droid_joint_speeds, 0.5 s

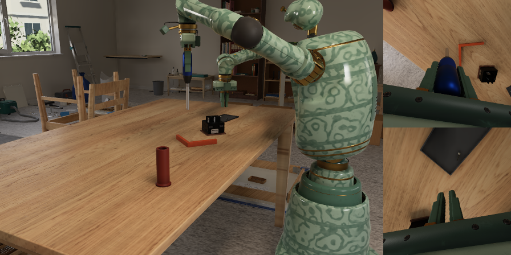R joints 114 27 -107 95 -110 91 86, 539 -117 98, 0 0 -100, -74 -67 0, 9. L joints 148 60 -113 92 -119 134 10, 497 388 321, 0 1 -100, 50 -87 0, 34. Torso joints 209. Base. Camera -71 1533 427, 42 -87 -25, -90 -43 0

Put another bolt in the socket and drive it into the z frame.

[-0.13, 0.27, 0.00, 0.03, -0.12, -0.03, 0.71, 0.91, 0.00, 0.00, 0.00, 0.00, 0.00, 0.00, 0.00, 1.00, 0.000, 0.000, 0.000, 0.000]
